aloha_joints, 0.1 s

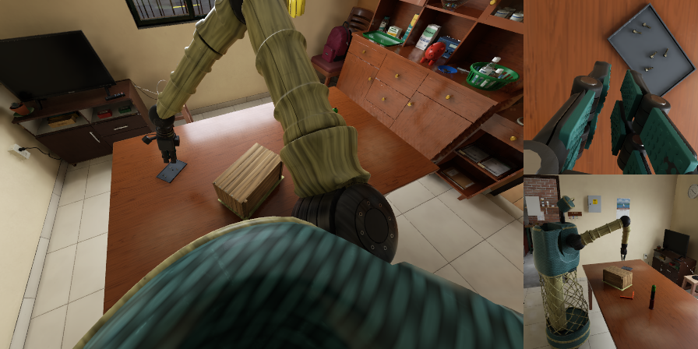R joints 120 31 29 101 -62 -31 -8, 786 -204 177, 16 20 -97, 77 -64 0, 13. Torso joints 738. Base. Head -50 54. Camera 98 -56 817, 38 -45 -81, -76 -65 0
[2.101, 0.545, 0.500, 1.769, -1.085, -0.535, -0.132, 0.12, 0.738, 0.000, 0.000, 0.000, -0.865, 0.943]

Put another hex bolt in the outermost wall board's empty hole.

[2.029, 0.564, 0.507, 1.716, -1.128, -0.358, -0.075, 0.12, 0.738, 0.000, 0.000, 0.000, -0.864, 0.942]
